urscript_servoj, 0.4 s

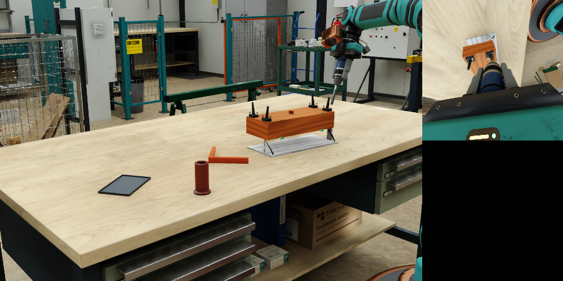R joints 25 9 87 20 100 -115, 666 -206 241, -9 42 -90, -100 -2 9, 37. Camera -587 1229 505, 80 -54 -26, -57 -82 -2
servoj([0.4448, 0.1646, 1.5116, 0.3432, 1.7476, -2.0039])
rq_move(170)

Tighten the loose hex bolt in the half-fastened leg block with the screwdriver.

servoj([0.4453, 0.1652, 1.5070, 0.3445, 1.7532, -2.0023])
rq_move(193)
